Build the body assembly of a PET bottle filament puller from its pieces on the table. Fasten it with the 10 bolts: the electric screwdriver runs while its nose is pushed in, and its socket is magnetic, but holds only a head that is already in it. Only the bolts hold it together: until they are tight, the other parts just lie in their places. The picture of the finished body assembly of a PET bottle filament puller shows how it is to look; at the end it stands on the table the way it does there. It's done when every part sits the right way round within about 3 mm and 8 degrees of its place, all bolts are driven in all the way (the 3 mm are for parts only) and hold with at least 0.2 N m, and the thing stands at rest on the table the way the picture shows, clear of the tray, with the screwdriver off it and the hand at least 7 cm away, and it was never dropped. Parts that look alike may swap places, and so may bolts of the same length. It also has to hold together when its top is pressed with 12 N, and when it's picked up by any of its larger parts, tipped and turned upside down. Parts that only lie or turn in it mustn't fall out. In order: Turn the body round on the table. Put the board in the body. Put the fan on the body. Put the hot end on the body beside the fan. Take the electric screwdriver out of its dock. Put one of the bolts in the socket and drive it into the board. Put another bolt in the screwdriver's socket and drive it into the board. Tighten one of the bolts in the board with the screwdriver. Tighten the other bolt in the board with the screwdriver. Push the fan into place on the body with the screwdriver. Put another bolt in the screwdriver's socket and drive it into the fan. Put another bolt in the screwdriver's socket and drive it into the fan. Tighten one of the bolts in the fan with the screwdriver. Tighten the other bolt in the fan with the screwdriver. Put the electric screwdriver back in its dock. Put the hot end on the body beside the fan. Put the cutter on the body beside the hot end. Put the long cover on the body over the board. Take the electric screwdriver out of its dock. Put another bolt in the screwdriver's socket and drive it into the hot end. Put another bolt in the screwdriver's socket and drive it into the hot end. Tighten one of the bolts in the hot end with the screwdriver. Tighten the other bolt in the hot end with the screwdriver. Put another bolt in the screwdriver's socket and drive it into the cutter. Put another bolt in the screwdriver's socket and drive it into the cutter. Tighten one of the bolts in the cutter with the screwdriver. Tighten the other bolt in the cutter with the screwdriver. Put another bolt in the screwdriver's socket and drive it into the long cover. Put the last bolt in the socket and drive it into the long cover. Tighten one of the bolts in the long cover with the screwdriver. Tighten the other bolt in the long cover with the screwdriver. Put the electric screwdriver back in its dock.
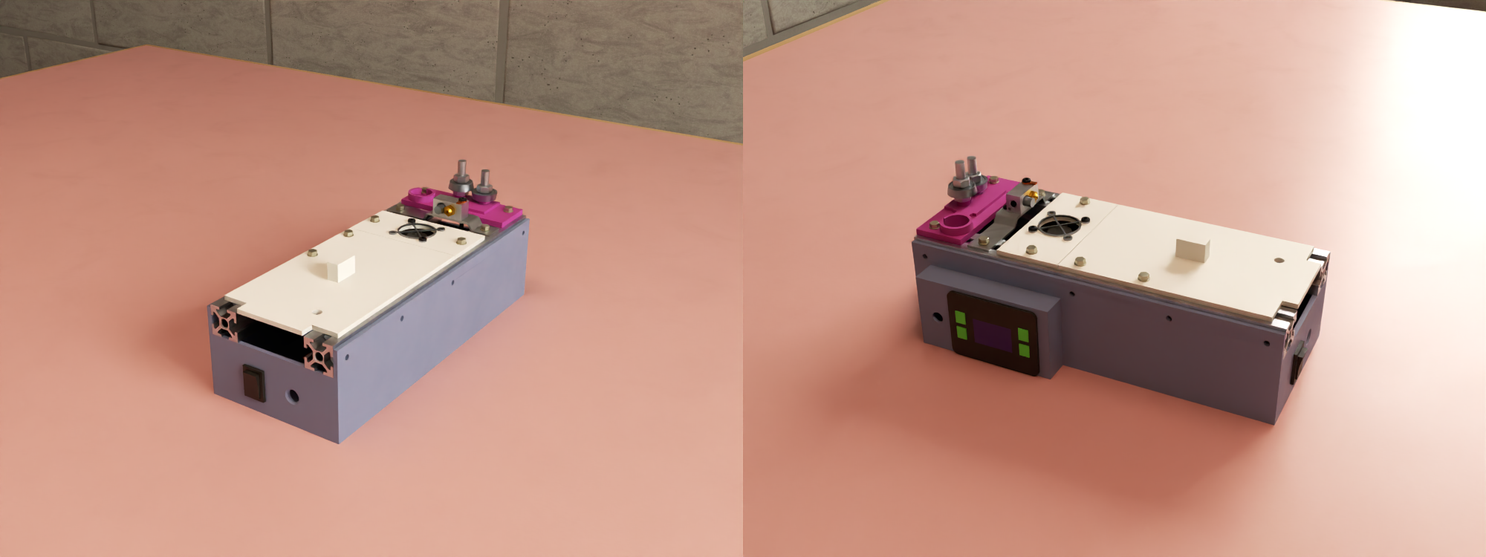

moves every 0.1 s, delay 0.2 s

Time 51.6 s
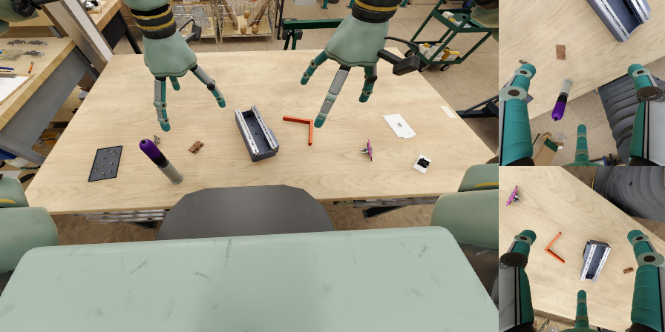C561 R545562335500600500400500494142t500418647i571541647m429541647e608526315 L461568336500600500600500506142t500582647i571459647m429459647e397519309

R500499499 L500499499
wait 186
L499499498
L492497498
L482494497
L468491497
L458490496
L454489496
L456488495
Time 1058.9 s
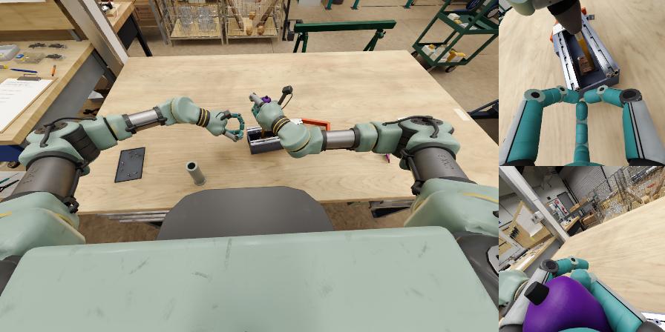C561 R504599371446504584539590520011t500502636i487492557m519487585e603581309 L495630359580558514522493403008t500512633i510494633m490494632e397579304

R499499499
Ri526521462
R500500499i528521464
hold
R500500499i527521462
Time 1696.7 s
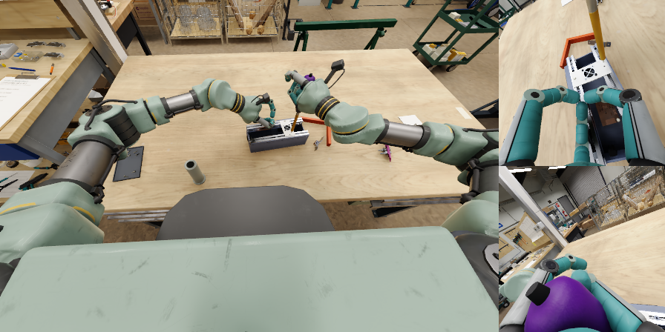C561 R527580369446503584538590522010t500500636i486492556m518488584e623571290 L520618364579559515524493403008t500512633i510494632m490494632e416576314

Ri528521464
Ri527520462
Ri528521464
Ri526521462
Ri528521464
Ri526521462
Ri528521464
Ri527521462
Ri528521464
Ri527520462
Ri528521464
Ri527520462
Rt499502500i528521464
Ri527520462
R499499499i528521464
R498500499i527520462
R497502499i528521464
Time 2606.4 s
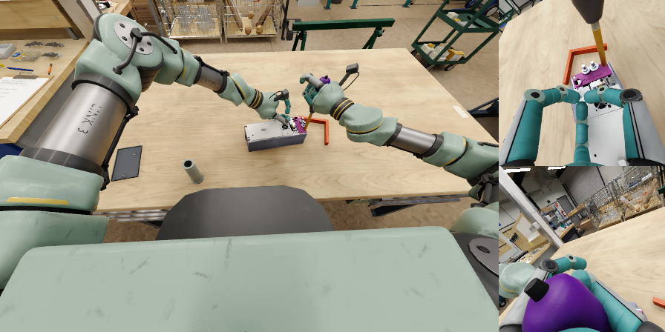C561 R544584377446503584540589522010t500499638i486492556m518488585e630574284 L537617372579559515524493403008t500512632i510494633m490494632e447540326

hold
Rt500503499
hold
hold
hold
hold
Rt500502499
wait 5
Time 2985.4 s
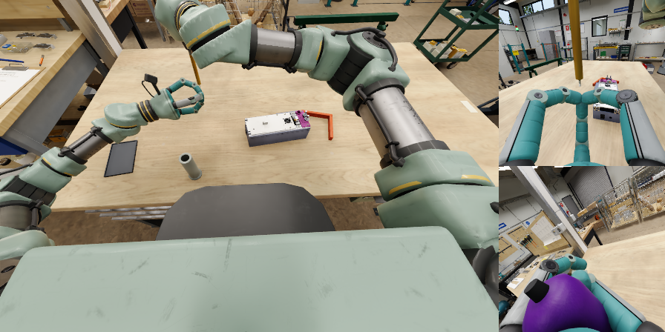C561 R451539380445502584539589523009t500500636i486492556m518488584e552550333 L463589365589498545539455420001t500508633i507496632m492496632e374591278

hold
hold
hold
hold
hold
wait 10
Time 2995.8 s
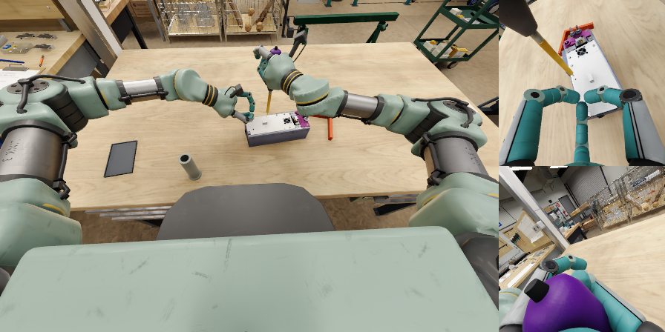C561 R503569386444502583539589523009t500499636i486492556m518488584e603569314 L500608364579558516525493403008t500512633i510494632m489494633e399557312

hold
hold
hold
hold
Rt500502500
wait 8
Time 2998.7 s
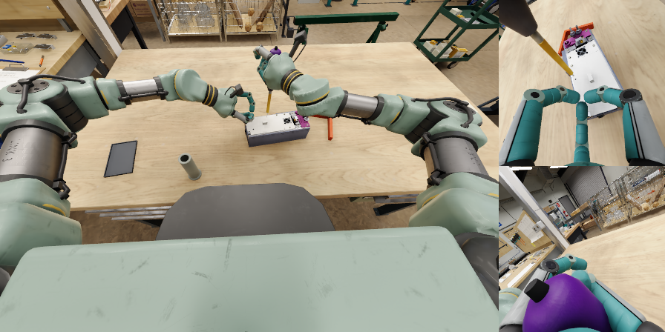C561 R503569386444502583539589523009t500500636i486492556m518488584e603569314 L500608364579558516525493403008t500512633i510494632m489494633e399557312

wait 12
Rt500502500
hold
hold
hold
R499499499
R499501499
R499503499
R500504499
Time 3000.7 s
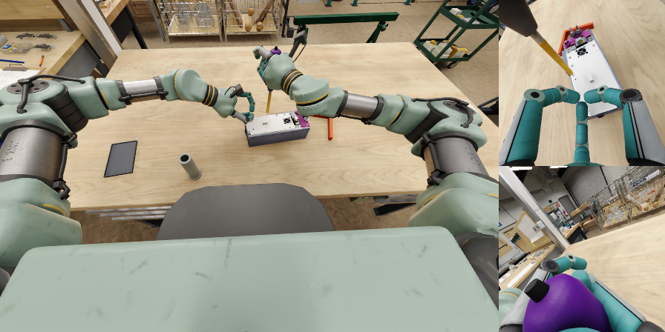C561 R503569386444502583539589523009t500499637i486492556m518488584e603569314 L500608364579558516525493403008t500512633i510494632m489494633e399557312

R500504499
R500503500
R500501500
R500500500
hold
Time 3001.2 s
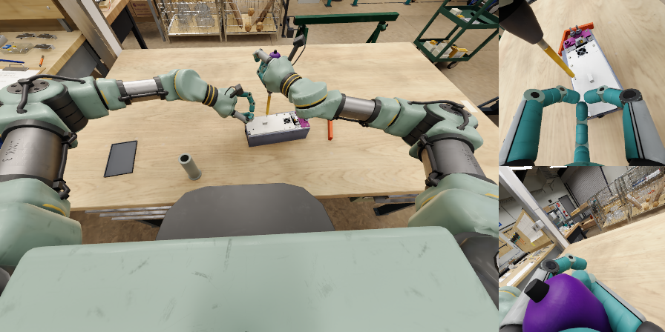C561 R503572386444502583539589523009t500499637i486492556m518488584e602570314 L500608364579558516525493403008t500512633i510494632m489494633e399557312

hold
Rt500502498
hold
hold
hold
hold
hold
hold
Rt500501500
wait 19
R499498498
hold
R499499498
hold
R500500499
R500500499
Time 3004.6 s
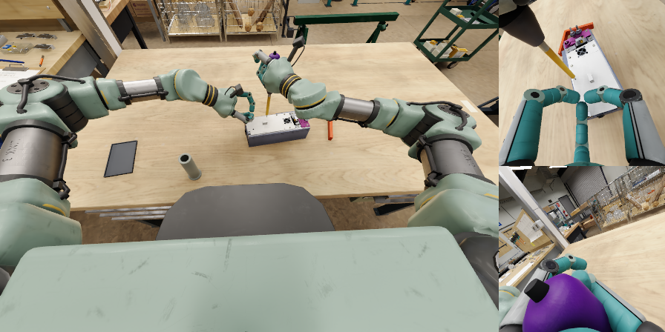C561 R503573386444502583539589523009t500500636i486492556m518488584e602571314 L500608364579558516525493403008t500512633i510494632m489494633e399557312

R500500499
hold
hold
hold
hold
hold
Ri526520463
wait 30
R500499499
R500500499
hold
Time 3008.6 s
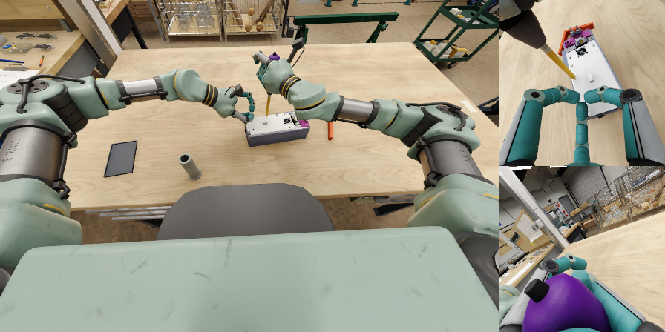C561 R503573386444502583539589523009t500500636i486492556m518488584e602571314 L500608364579558516525493403008t500512633i510494632m489494633e399557312

R499500499
R499500498
R499500498
R500500498
hold
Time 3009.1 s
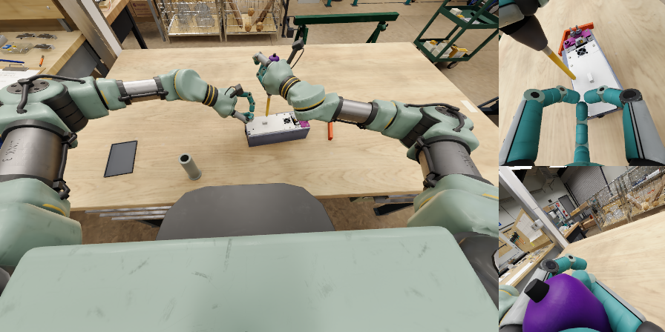C561 R503574386444502583539589523009t500500636i486492556m518488584e602572314 L500608364579558516525493403008t500512633i510494632m489494633e399557312

R500499499
R500499499
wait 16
Ri525520463
hold
hold
hold
hold
hold
hold
hold
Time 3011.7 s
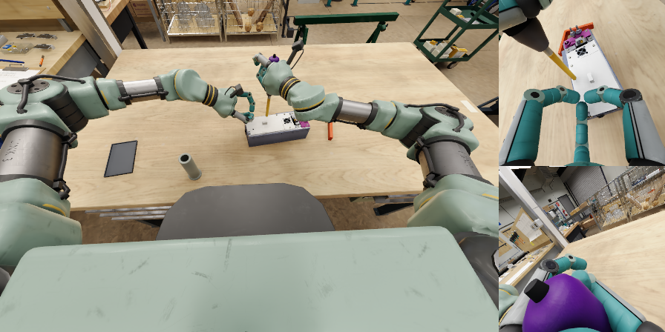C561 R503574386444503583539589523009t500500636i486492556m518488584e602572314 L500608365579558516525493403008t500512633i510494632m489494633e399557312

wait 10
R500498498
R499497498
R499496498
hold
hold
R500498499
hold
hold
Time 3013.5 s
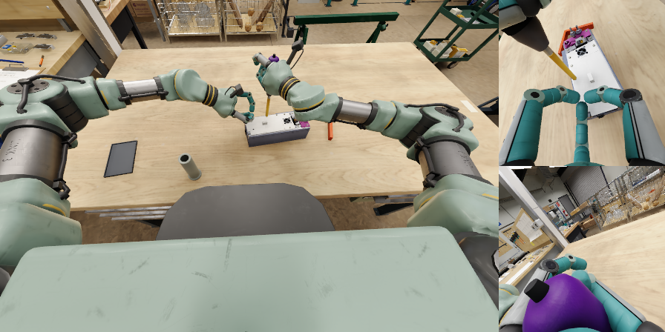C561 R503574386444503583539589523009t500500636i486492556m518488584e602572314 L500608364579558516525493403008t500512633i510494632m489494633e399557312

R500499499
hold
hold
hold
hold
hold
hold
hold
Rt500502499
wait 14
R500499498
hold
hold
R500500499
hold
hold
hold
hold
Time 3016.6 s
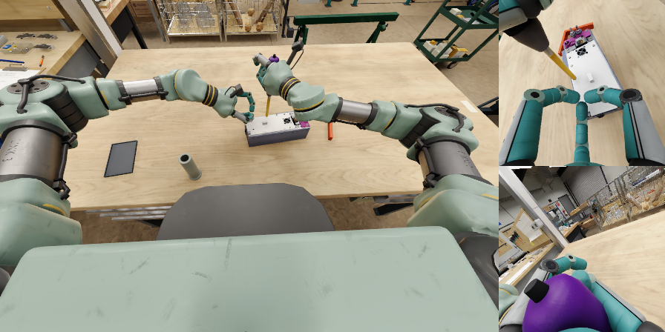C561 R503574386444503583539589523009t500500636i486492556m518488584e602572314 L500608365579558516525493403008t500512633i510494632m489494633e399557312

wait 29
R499500499
R498501500
R498502500
R498502500
R499502499
R499502499
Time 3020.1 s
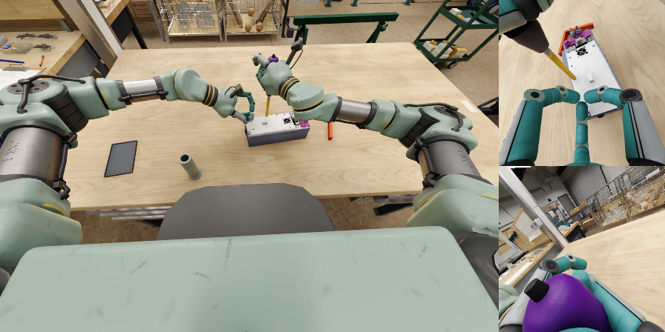C561 R503575387444503583540589523009t500500636i486492556m518488584e602572314 L500608365579558516525493403008t500512633i510494632m489494633e399557312

hold
hold
R500501499
hold
R500499499
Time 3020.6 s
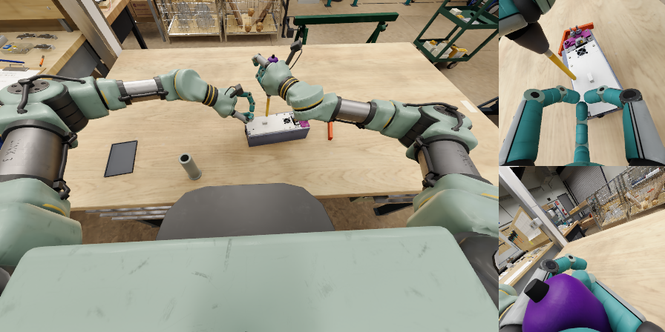C561 R502575387444504583540589523009t500500636i486492556m518488584e601572315 L500608365579558516525493403008t500512633i510494632m489494633e399557313

R500498498
hold
R501498498
hold
hold
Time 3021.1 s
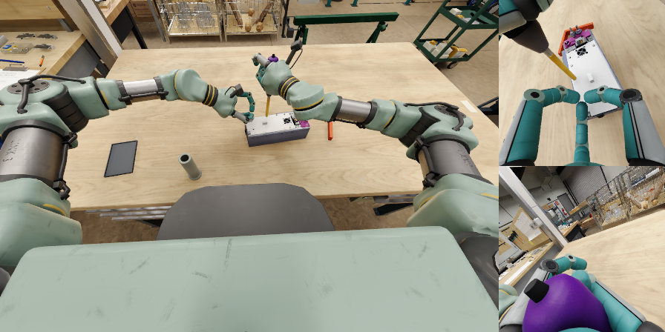C561 R503575387444504583540589523009t500500636i486492556m518488584e602572315 L500608365579558516525493403008t500512633i510494632m489494633e399557312

hold
hold
hold
Rt500501500
hold
hold
hold
hold
hold
Rt500502499
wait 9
R500497498
R500491497
R500485497t500503498
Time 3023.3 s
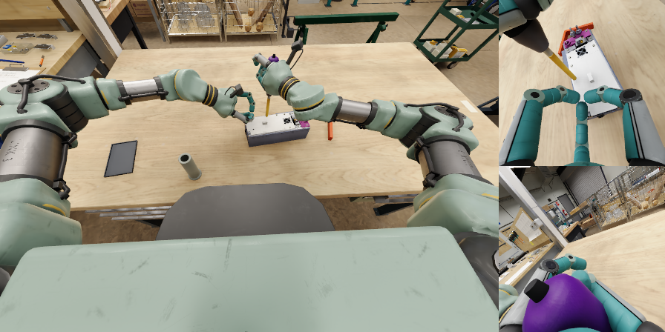C561 R503575387444503583539589523009t500499637i486492556m518488584e602572314 L500608365579558516525493403008t500512633i510494632m489494633e399557312

R500484497
hold
hold
hold
hold
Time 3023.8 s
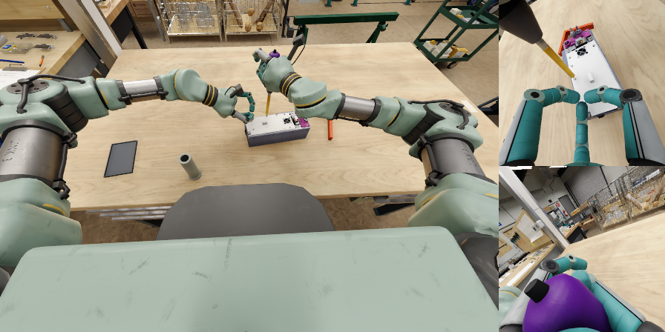C561 R503571386444503583539589523009t500500636i486492556m518488584e602570314 L500608364579558516525493403008t500512633i510494632m489494633e399557312

Rt500501500
hold
hold
R500498499
hold
hold
hold
hold
hold
hold
hold
hold
hold
hold
hold
hold
hold
hold
hold
hold
hold
hold
hold
hold
hold
hold
hold
Rt500501499
hold
hold
hold
hold
hold
hold
hold
hold
hold
hold
hold
hold
hold
hold
hold
hold
hold
hold
hold
Rt500502500
hold
hold
hold
hold
hold
hold
hold
hold
Rt500502498
hold
hold
hold
hold
hold
hold
Rt500501500
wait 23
Rt500502500
R502498499
R513499502
R524501504
R528502505
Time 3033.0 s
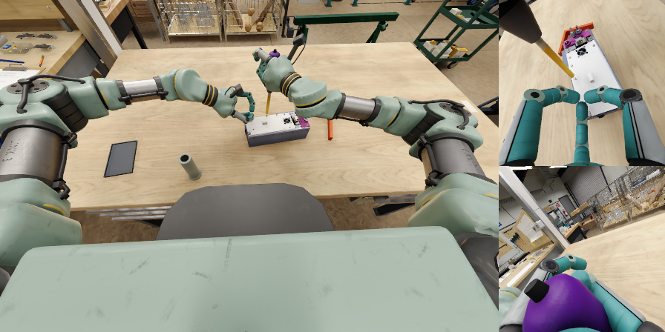C561 R503571386444502583539589523009t500499637i486492556m518488584e602570314 L500608364579558516525493403008t500512633i510494632m489494633e399557312

R523502504 L502498499
R513501502t500502498 L507498500
L513498502
L519499503
L521499503
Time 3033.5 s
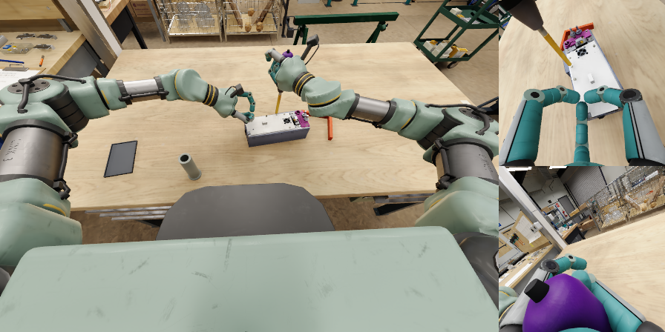C561 R513573388444502583539589523009t500500637i486492556m518488584e609569309 L501608365579558516525493403008t500512633i510494632m489494633e401557313

L519498503
L514498502
L507498500500500500500
hold
Rt500501500
